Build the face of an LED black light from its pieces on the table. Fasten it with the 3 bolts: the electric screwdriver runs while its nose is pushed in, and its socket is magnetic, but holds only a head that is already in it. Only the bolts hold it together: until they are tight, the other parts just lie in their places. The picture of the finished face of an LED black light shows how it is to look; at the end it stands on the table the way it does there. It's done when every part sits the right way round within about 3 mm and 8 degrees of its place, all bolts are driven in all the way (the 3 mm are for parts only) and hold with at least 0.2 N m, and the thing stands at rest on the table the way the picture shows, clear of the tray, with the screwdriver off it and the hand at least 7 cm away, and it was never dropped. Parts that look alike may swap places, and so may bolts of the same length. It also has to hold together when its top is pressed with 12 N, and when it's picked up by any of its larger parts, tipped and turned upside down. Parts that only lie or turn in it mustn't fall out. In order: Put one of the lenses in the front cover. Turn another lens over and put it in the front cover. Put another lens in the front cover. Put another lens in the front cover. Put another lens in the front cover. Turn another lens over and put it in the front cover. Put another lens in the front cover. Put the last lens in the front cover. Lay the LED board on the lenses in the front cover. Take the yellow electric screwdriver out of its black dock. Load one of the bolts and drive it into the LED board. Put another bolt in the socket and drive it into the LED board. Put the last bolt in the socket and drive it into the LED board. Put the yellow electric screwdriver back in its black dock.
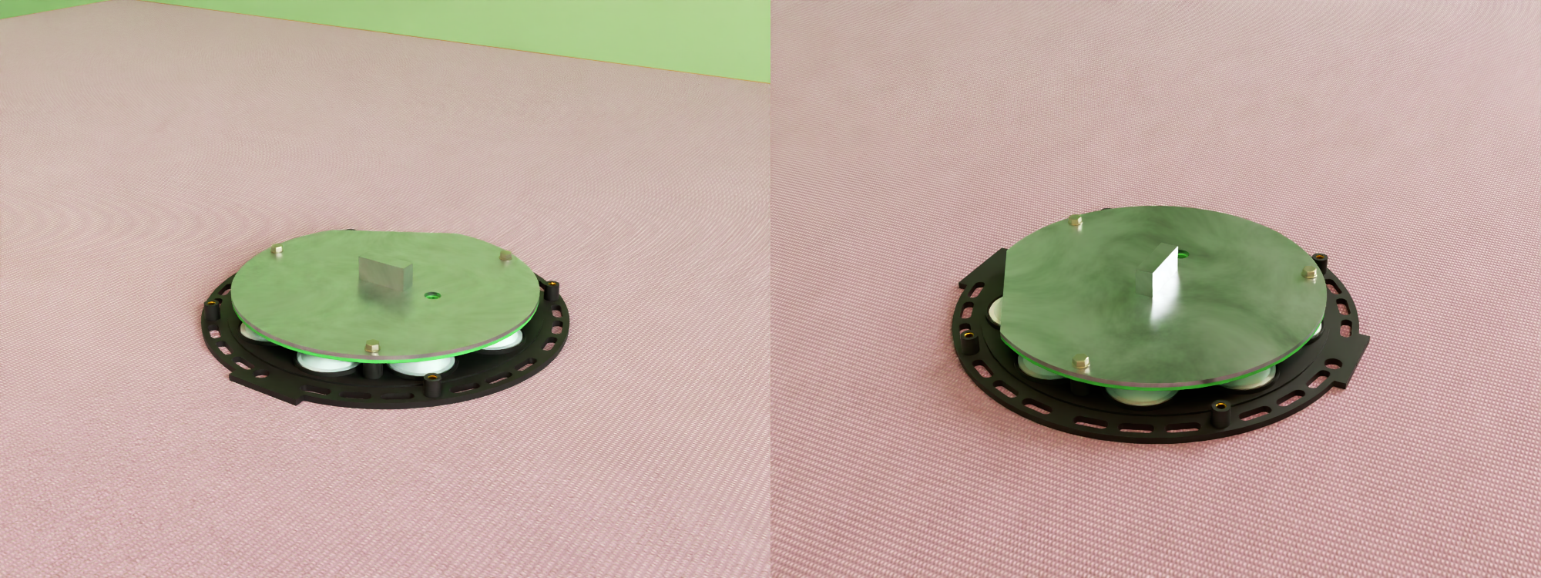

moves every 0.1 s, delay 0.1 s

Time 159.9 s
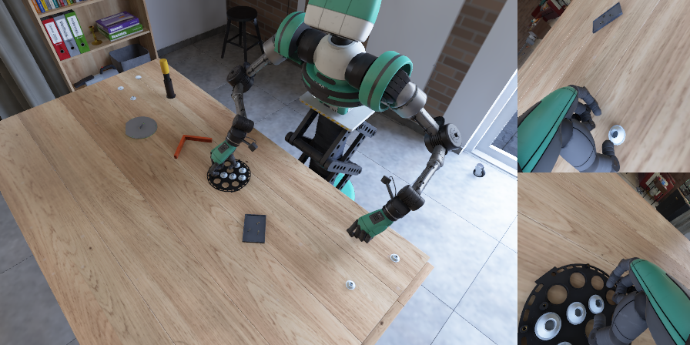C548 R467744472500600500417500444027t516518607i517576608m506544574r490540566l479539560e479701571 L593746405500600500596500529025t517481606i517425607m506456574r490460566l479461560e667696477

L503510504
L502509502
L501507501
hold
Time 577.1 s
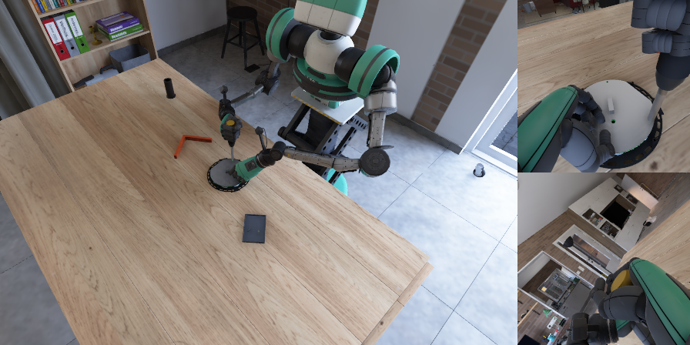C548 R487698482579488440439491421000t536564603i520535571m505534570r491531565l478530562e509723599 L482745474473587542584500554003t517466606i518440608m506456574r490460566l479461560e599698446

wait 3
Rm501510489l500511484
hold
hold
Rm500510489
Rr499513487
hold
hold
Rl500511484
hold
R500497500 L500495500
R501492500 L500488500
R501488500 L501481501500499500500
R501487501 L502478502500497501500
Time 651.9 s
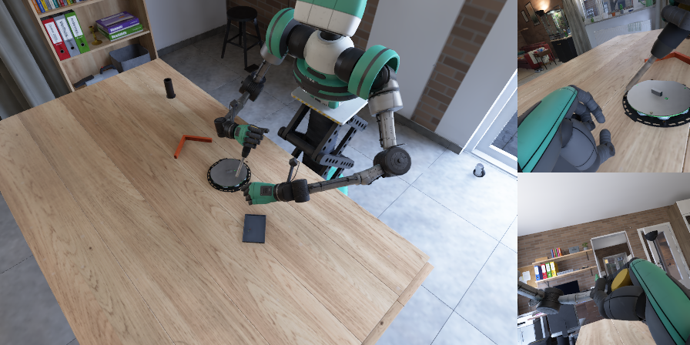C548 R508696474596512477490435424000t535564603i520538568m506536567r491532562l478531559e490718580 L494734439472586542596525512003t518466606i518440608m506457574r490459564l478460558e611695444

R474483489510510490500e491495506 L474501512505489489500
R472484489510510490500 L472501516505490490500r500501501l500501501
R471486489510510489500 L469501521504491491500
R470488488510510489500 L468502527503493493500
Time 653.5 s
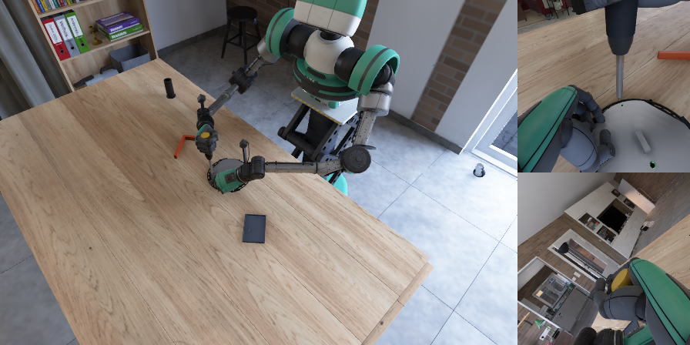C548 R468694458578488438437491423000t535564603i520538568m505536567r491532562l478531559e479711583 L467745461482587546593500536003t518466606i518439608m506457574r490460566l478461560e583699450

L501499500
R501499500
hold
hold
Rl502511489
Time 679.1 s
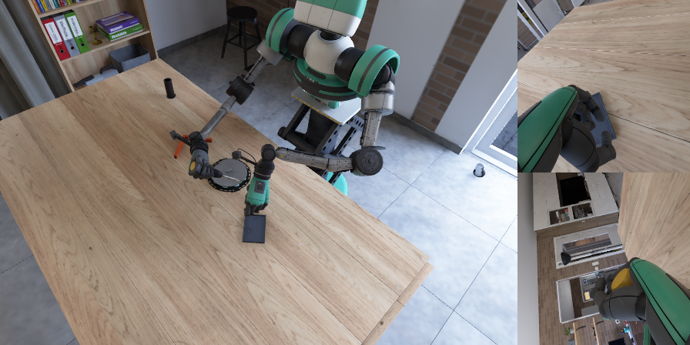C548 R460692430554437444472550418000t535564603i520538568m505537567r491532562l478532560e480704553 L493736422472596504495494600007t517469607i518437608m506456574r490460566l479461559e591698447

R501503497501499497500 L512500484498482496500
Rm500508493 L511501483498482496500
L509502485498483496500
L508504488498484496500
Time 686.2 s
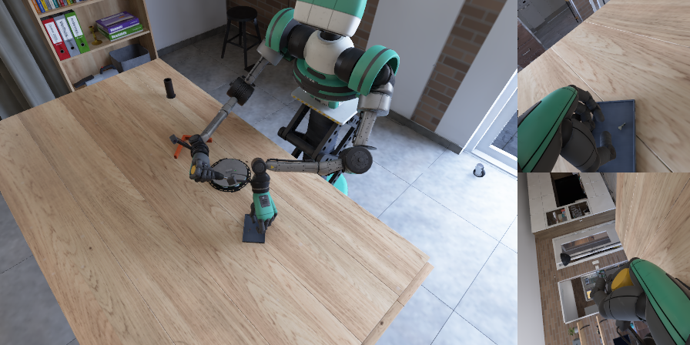C548 R460693429553436444474551418000t535564603i520538568m505536567r491533563l478532559e480703552 L501745410481598492457499590007t517469607i518437608m506456574r490460566l479461559e584699449

Rl501510489
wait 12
L499500499i500501500
L495502498499497500500t500499500
L491504497499495500500
L488504497499494500500t500497499i500503499m500500499r500500499
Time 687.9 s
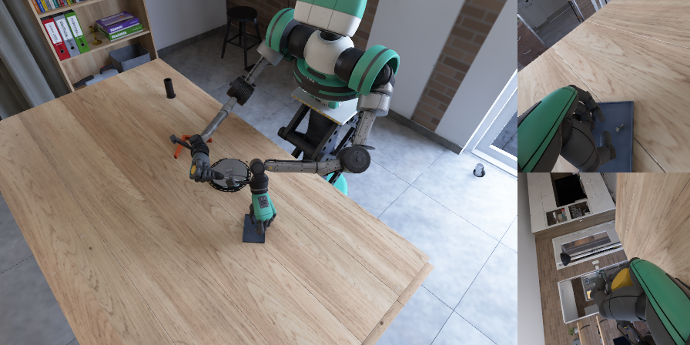C548 R460693429553436444474551418000t535564603i520538568m505536567r491533563l478532559e480703552 L498746409482598490454500589006t518468607i518438608m506456574r490460566l479461559e580698451

R500499500 L488505497499494500500t501495498i501505498m500500497r500500497l500500498
L492505498500496500500t501494497i501506497l501500497
L497505499500498500500t500501501i500499501m500500502r500500501l500500501
Rm500508494 L500505500m500500502l500500502
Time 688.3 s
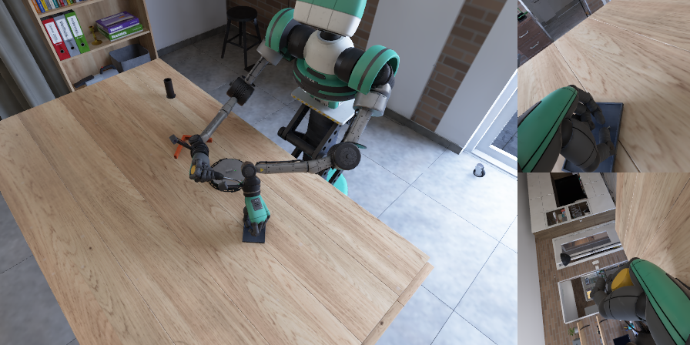C548 R460693429552436444474551418000t535564603i520538568m505536567r491533563l478532559e480703552 L495748408483598489448500586000t518463605i519442606m506457572r490460564l479461558e574698453

L500505500t499504502m500500502
Lm500500501
Ri501507490
hold
hold
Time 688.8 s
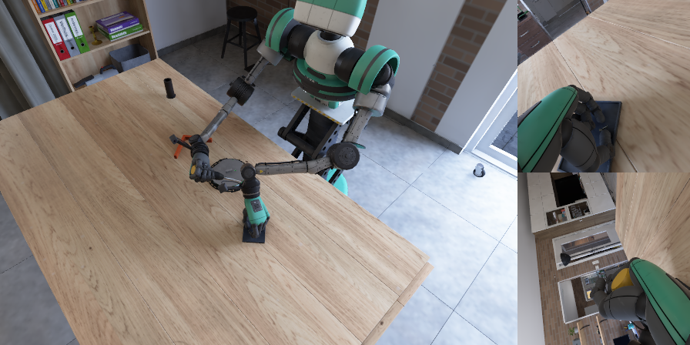C548 R460693429553436444474551418000t535564603i520538568m506536567r491533563l478532559e480703552 L495750408483598489448500586004t517467606i518439608m506457574r490460566l479461560e574698453

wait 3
Lt500499500i500502500
L501501500t500498499i500502499
Rm499508493 L501502500t500496498i500504498m500500497r500499498l500499498
L500503500t501495498i501504498r500500497l501500497
L500503501m500500497r500500497l501500497
Lm500500497r500500497l501499497
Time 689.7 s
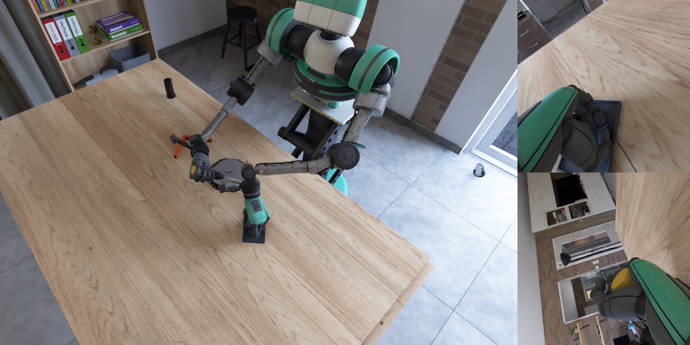C548 R460693430553436444474551418000t535564603i520538568m505536567r491533563l478532559e480703552 L495750408482598489449500586000t518462604i519444606m506457571r490460563l479461557e574698453

L500500499t500498500i500502500m500500497r500500497l501500498
Lm500500497r500500497l500500498
Lt500498500m500500497r500500497l500500498
Li500501500m500500497l500500498
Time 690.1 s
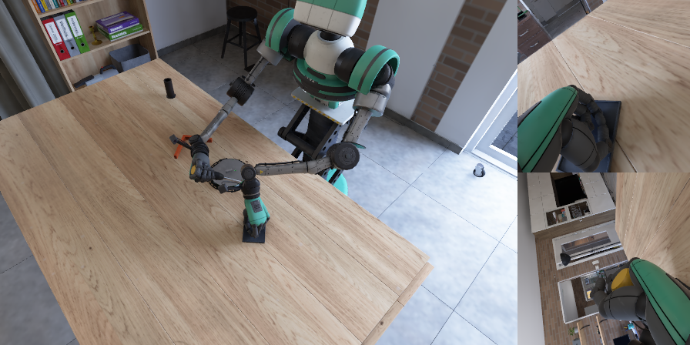C548 R460693429552436444474551418000t535564603i520538568m505536567r491533563l478532559e480703552 L495750408482598489448500586000t518460604i519446606m507457568r490460560l479460554e574698453

Lm500500497r500499497l500499498
L500497501m500500497
Lm500499498r500499499l500499499
Rm500508494 L500501500t500502501i500499501m500499501r500499501l500500501
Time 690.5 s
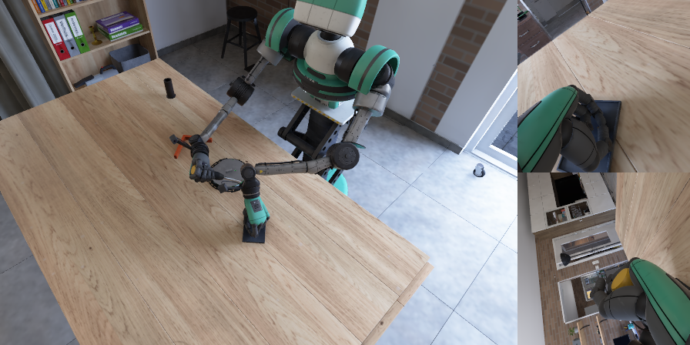C548 R460693429553436444474551418000t535564603i520538568m505536567r491533563l478532559e480703552 L495750408483598489448500586000t518460604i519446606m507456564r490459557l479459552e574698453

Lm500500504r500500504l500501503
Rl501510490 Lt500499500i500501500m500501505l500501504
L501502500t500497499i500503499m500500502r500500501l500500501
L501503500m500499498r500499498l500499498
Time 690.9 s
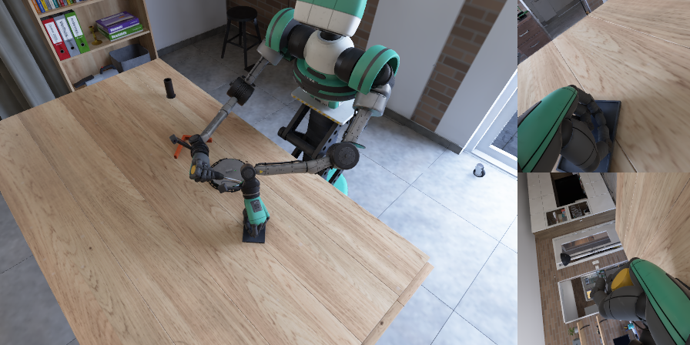C548 R460693429553436444474551418000t535564603i520538568m506536567r491533563l478532559e480703552 L495750408482598489448501586000t518460605i519446606m507457568r490459561l478460555e573698454

Ri500507490 L501504501m500500497l501499498
Lm500500497r500499497l501499498
Lm500500497l500499498
Lm500499498r499499498
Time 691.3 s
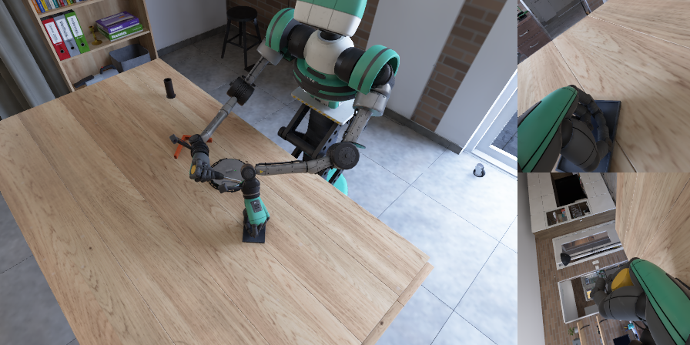C548 R460693430553436444474551418000t535564603i520538568m506536567r491533563l478532560e480703552 L495750408482598489448501586000t518460604i519446606m507456565r490458558l479459553e574698454

hold
Lm500499499r500499499l500500499
hold
Le499511511
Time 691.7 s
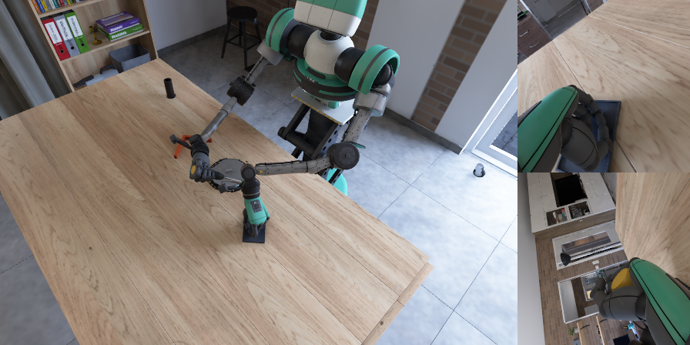C548 R460693429553436444474551418000t535564603i520538568m506536567r491533563l478532560e480703552 L495750408482598489448501586000t518460604i519446606m507455563r490457556l478458551e573698454

hold
hold
Rm499508493
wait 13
Rm500508494
hold
hold
hold
hold
Rr498511490
hold
Rm500508493
L500501500t500496499i501504499
L500497501
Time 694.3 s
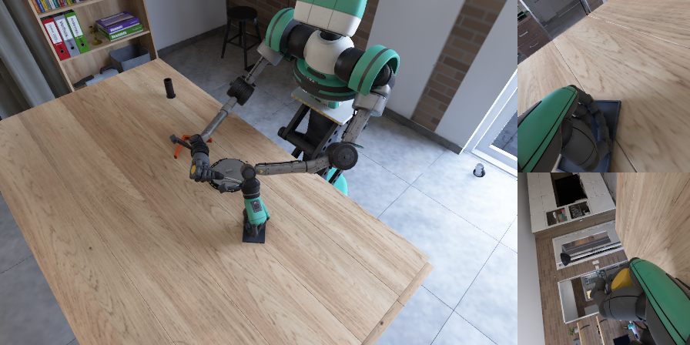C548 R460693429553436444474551418000t535564603i520538568m506536567r490533563l478532560e480703552 L495750408482598489449501586000t518460604i519446606m507455563r490457556l478458551e573701456

Ri501507489 L501492501500501500500t500495498
L501489502500503500500t500494497i500505497
L501490502500506500500
L501494501500511500500
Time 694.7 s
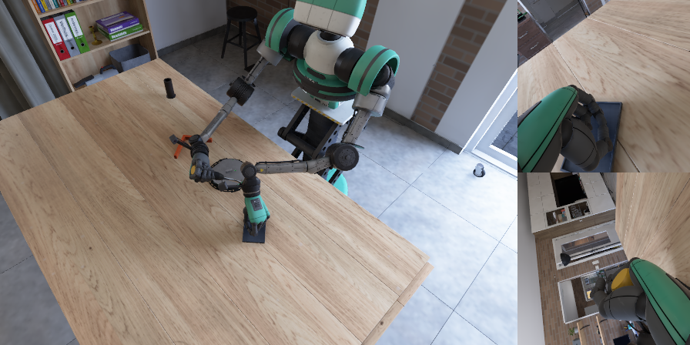C548 R460693429552436444474551418000t535564603i520538568m506536567r490533563l478532560e480704552 L495748409482598489450500587000t518459605i519446607m507455563r490457556l478458551e574701455

L502498500500514500500
L501500501500516500500
L501500501500516501500
L501499500500515501500
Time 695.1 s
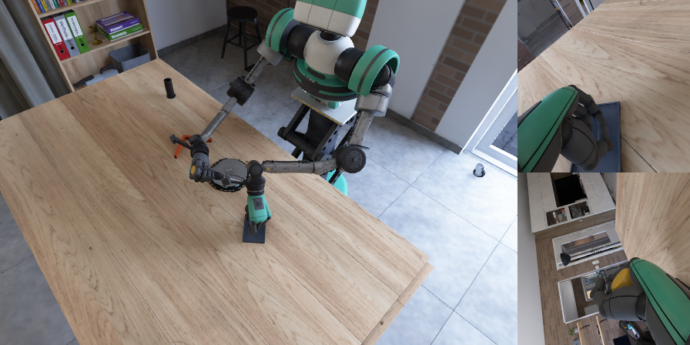C548 R460693429553436444474551418000t535564603i520538568m506536567r490533563l478532560e480703552 L495747409481598494471501596000t518459605i519446607m507455563r490457556l478458551e583702452

Rr499511490 L502499500500515500500
Rl502510489 L501499500500516500500
L501500500500516500500e517496492
L502499500500516500500
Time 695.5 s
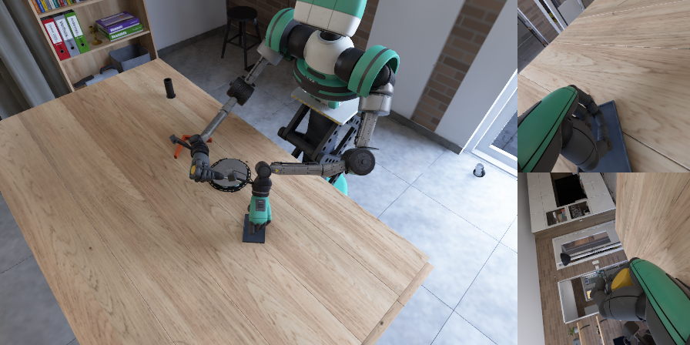C548 R460693429553436444474551418000t535564603i520538567m506536567r491533563l478532560e480703552 L495746409480598498491501600000t518459605i519446607m507455563r490457556l478458551e588701450

L502499501501516500500
Rm499508494 L501499501501515501500
L501499500500515501500
L501499500500516500500
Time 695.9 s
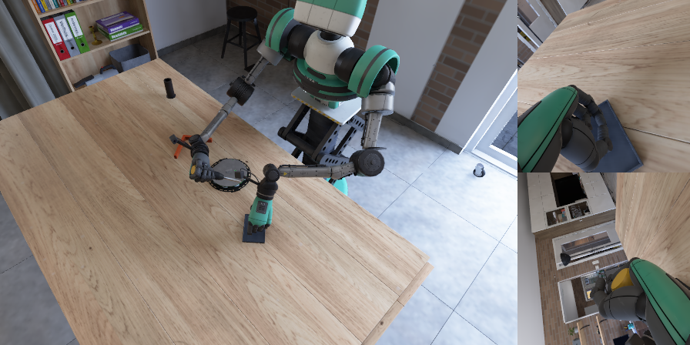C548 R460693429553436444474551418000t535564603i520538567m506536567r491533563l478532559e480703552 L496746409480598503514500599000t518459605i519446607m507455563r490457556l478458551e594700448

L501499501500516500500
Ri500507490 L501499500500515501500
L501500501500515501500t501494497
L501499501500516500500
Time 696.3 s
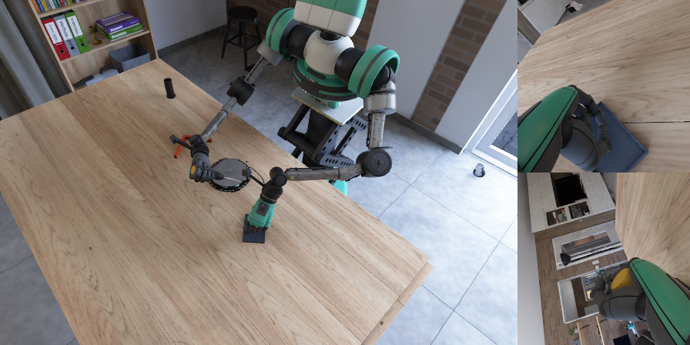C548 R460693429553436444474551418000t535564603i520538568m505536567r491533563l478532559e480703552 L496746410481598508540500592000t518459605i519446607m507455563r490457556l478458551e600698445

L501499501500516500500
Rl501511490 L501499501500515500500
L501500501500515500500i501506497e505491494
L501499501501515500500
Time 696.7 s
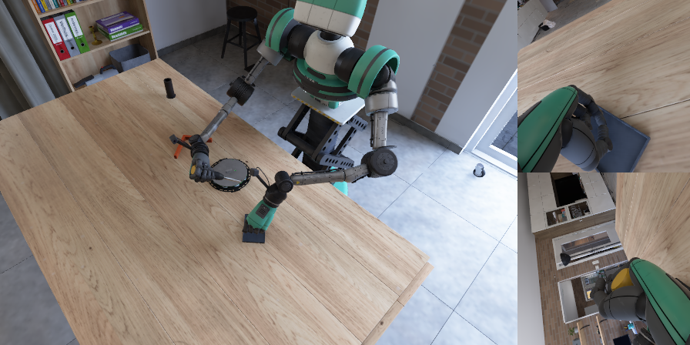C548 R460693429553436444474551418000t535564603i520538568m505536567r491533563l478532560e480703552 L496746410484598512560500580000t518459605i519446607m507455563r490457556l478458551e603695443

L501499501501516501500
L500500501500516501500
Rm500508493 L500500501500515500500
L501499501500515500500
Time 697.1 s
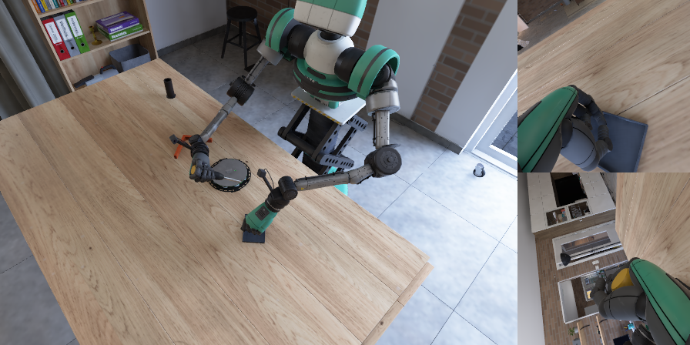C548 R460693429553436444474551418000t535564603i520538568m505536567r491533563l478532560e480703552 L497746411487598516577500563000t518459605i519447607m507455563r490457556l478458551e604692442

L501499501500516500500
L501499501500516500500
L501500501500516500500
L501500501500515500500
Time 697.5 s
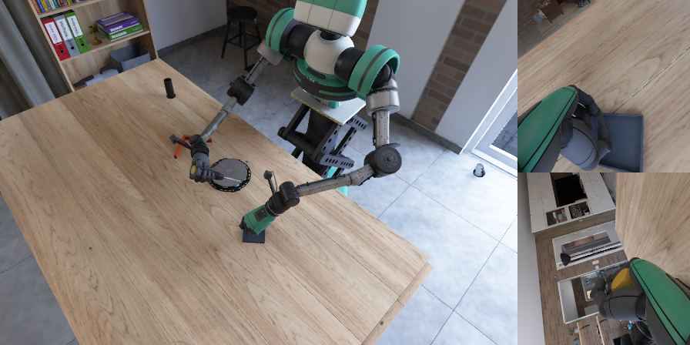C548 R460693429552436444474551418000t535564603i520538568m506536567r491533563l478532560e480703552 L497746411491598519590500543000t518459605i519447607m507455563r490457556l478458551e602691441

L500499501500515500500
L501499501500516500500
L501499501500516500500
L500499501500516500500
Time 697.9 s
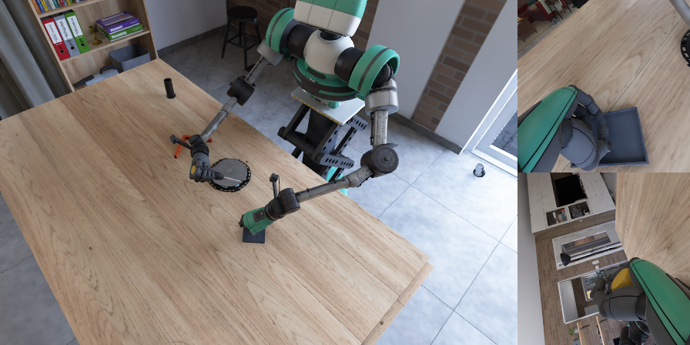C548 R460693429552436444474551418000t535564603i520538568m506536567r491533563l478532560e480703552 L498747412496598520598500521000t518459605i519447607m507455563r490457556l478458551e598690441

Rl501510489 L500500501500516500500
L501500502500515500500
Ri501507490 L501499502500515500500
L502499503500516500500
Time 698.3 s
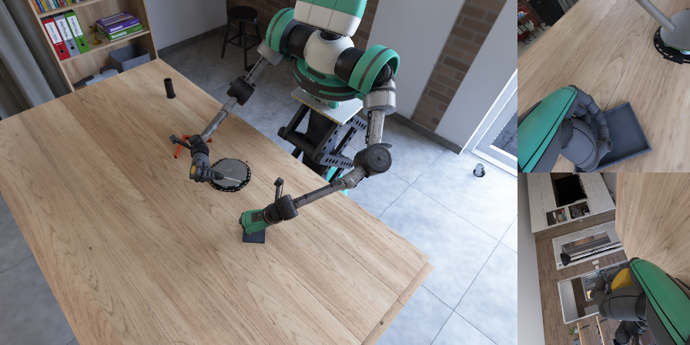C548 R460693429552436444474551418000t535564603i520538568m506536567r491533563l478532559e480703552 L498747412501598521600500498000t518459605i519447607m507455563r490457556l478458551e592690441

L502499504500516500500
L502499505500515500500
L503499505500515500500
L503499504500516500500
